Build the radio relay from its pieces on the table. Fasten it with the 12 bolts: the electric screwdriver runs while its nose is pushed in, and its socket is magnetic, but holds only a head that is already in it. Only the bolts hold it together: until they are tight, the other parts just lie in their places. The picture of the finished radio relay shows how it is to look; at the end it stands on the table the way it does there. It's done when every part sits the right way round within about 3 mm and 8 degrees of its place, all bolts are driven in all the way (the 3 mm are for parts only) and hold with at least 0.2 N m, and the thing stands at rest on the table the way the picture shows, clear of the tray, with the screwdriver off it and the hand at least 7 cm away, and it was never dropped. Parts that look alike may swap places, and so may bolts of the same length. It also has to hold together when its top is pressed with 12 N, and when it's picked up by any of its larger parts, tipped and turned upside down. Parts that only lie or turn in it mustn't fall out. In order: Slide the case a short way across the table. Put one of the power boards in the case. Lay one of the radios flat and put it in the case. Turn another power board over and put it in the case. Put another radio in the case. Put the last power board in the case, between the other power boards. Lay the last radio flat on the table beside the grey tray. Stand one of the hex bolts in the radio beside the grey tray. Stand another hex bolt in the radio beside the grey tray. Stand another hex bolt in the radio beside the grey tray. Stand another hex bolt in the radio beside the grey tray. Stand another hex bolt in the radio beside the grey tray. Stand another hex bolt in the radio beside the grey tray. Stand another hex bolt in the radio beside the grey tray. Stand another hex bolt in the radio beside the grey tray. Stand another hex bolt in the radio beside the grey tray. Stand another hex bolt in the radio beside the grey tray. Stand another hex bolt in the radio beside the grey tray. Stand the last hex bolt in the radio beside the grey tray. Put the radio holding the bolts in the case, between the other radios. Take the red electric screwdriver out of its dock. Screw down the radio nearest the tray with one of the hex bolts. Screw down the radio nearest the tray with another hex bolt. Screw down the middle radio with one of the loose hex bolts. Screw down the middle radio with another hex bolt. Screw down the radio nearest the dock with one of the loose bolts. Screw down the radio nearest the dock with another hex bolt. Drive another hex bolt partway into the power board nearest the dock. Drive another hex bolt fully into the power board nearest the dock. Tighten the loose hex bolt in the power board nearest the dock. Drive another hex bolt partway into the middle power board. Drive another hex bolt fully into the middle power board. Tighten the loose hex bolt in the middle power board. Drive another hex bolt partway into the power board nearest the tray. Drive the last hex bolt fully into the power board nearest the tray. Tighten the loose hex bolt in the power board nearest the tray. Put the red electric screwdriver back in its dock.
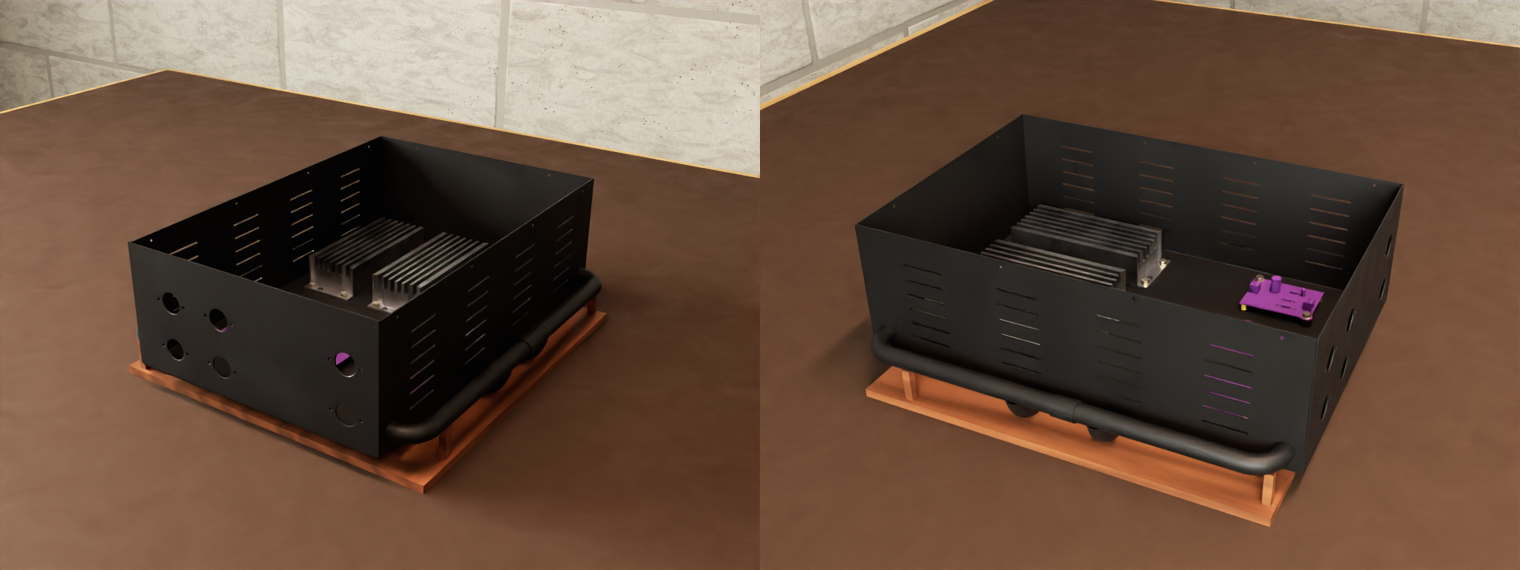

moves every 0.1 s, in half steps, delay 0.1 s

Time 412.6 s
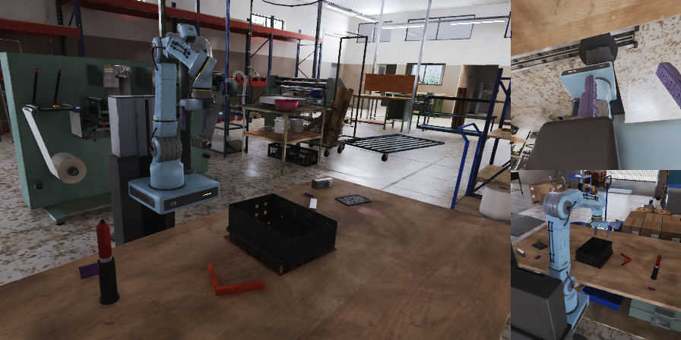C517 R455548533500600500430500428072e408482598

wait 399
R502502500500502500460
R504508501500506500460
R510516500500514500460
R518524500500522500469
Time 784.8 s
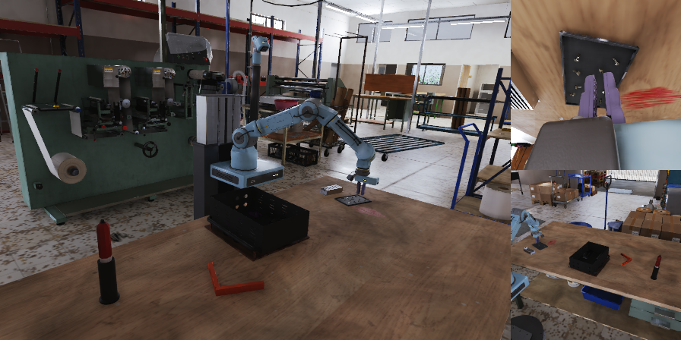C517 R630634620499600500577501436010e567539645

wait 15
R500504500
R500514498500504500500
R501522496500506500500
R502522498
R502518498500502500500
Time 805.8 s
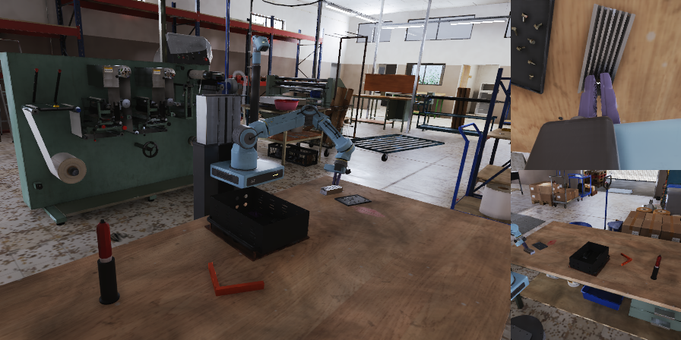C517 R608633646477590464417500556006e579555728

R502500502500516500500
R504500503500516500500
R504500503500516500500
R501502504500518500500
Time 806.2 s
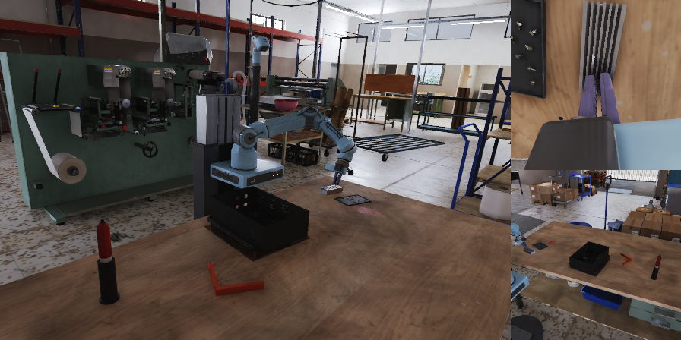C517 R608633647472590468425500566006e580557727

R501502504500518500500
R504500503500516500500
R504500503502516500500
R501502504502516500500
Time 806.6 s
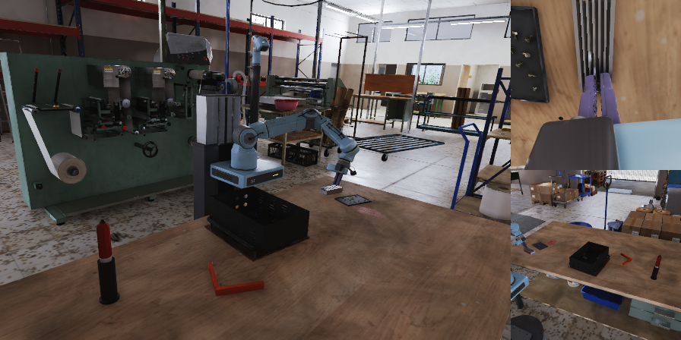C517 R609633648468590471434501575006e581559726

R501502504500516500500
R501500504500516500500
R503500505500516500500
R504500503500516500500
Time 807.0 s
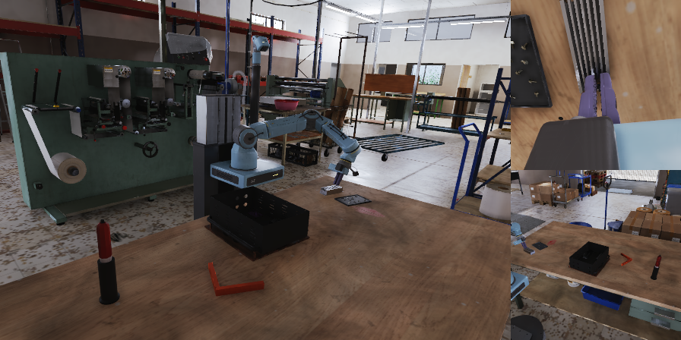C517 R609633649465590476444500583006e582560724

R502502502500514500500
R502502502500510500500
R502500502500506500500
hold
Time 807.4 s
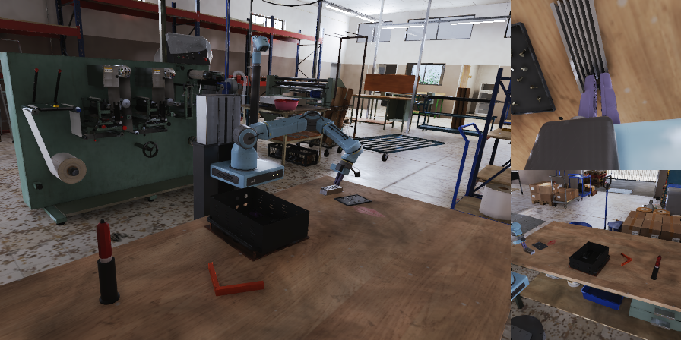C517 R610634650462590480452500588006e583562723

hold
hold
Re491418453
hold
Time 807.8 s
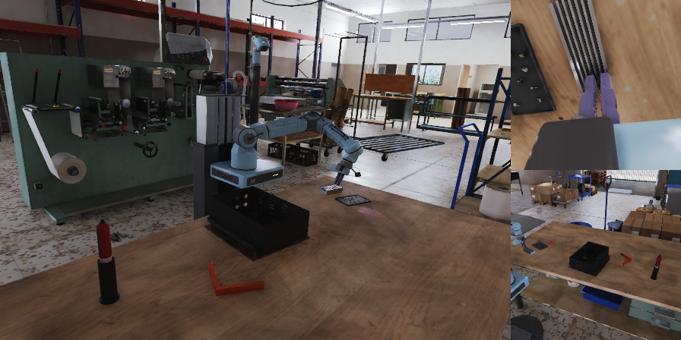C517 R609634650462590480454500589006e583562722

hold
hold
hold
hold
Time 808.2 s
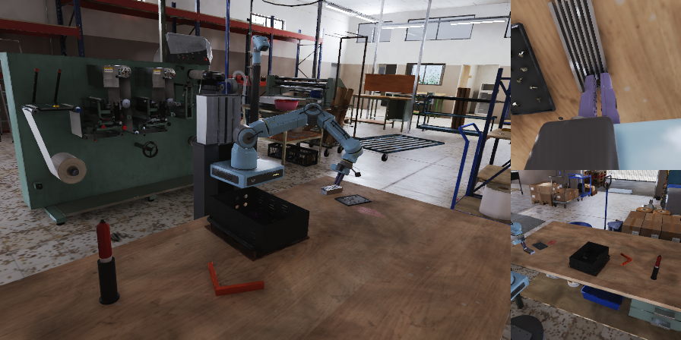C517 R610634650462590480453500588006e582552716

hold
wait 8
R500500502500498500500
hold
hold
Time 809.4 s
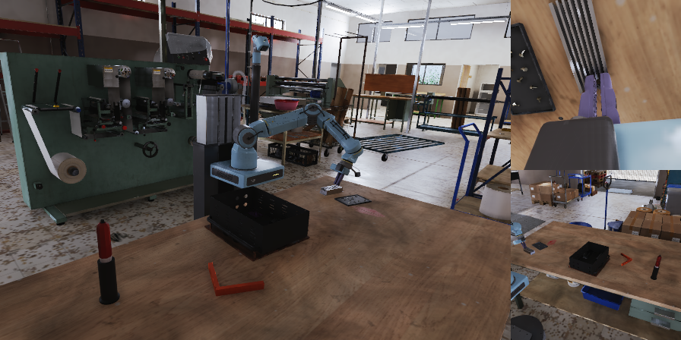C517 R610634650462590480453500588006e582552717

hold
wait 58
R502500500500500500504
hold
hold
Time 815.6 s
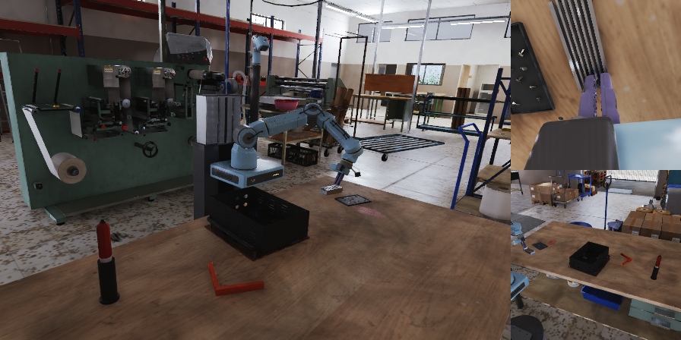C517 R610633650462590480453500588010e582552717

hold
hold
R500492498
R501484494502500498500
R501484474504500493500
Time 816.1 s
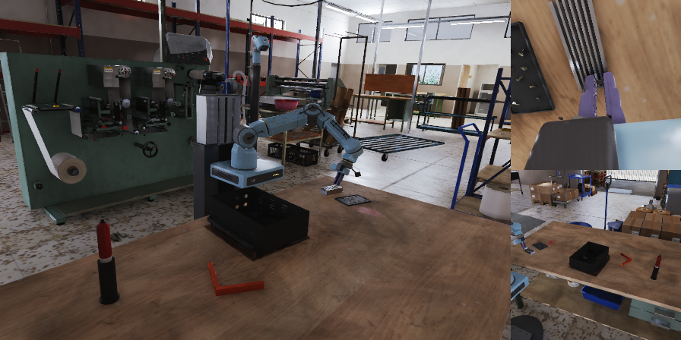C517 R610633650462590480453500588010e582551717

R502492449506500489500
R507498426509502484500
R511504414512502480500
R509506412513502478500
